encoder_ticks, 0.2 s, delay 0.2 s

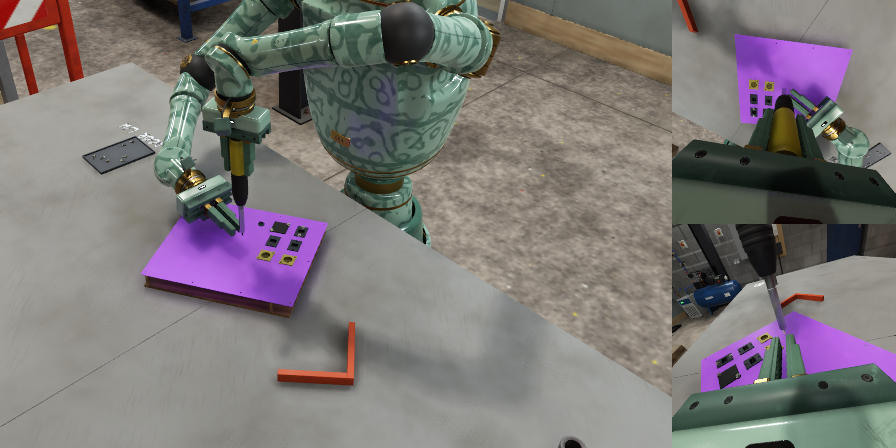R joints 50 25 -67 74 -59 51 -109, 491 36 86, 0 98 -20, 100 0 0, 8. L joints 125 16 -119 93 140 -82 113, 492 66 251, 0 0 -100, 41 -91 0, 30. Torso joints 304. Base. Camera 1139 922 972, -57 -53 -63, -71 71 4
2618,2329,1287,2888,1378,2633,803,8,3473,2235,694,3109,3639,1112,3332,30,304,0,0,2048

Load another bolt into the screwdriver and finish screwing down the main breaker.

2650,2482,1268,2992,1325,2664,813,9,3490,2251,693,3148,3637,1117,3349,20,304,0,0,2048
